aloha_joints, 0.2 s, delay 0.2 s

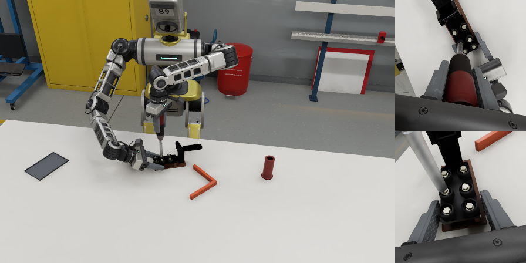R joints 48 20 -50 61 -72 78 -86, 483 -14 17, -24 85 -47, 96 26 0, 58. L joints 113 7 -108 76 -64 83 127, 468 -7 189, 0 0 -100, 89 -45 -1, 33. Torso joints 323. Base. Camera 1684 150 1055, -81 -1 -59, -3 100 2
[1.971, 0.129, -1.878, 1.334, -1.119, 1.442, 2.218, 0.30, 0.845, 0.355, -0.873, 1.071, -1.253, 1.364, -1.495, 0.53, 0.323, 0.000, 0.000, 0.000]

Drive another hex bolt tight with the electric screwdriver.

[1.972, 0.129, -1.877, 1.332, -1.118, 1.443, 2.217, 0.09, 0.843, 0.355, -0.875, 1.071, -1.257, 1.362, -1.497, 0.41, 0.323, 0.000, 0.000, 0.000]
